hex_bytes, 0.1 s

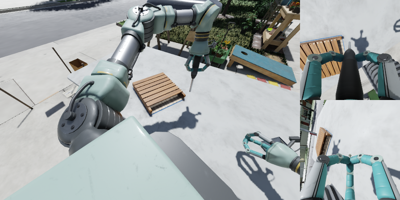R 469 502 168, -29 57 77, 17 82 -54, 0, tips 0 -8 132, 7 4 132, -7 4 133. L 251 332 486, 8 98 -19, 77 -19 -62, 28, tips 0 22 133, 19 -13 133, -18 -10 132. Base. Head 50 50. Camera 1354, 0 77 63, 100 0 0

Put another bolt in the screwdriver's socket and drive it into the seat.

79C7B882689381368EFFF80080080080080080080080080078C90583C7A57CD81BE88800800800800800800800800800800800800800800
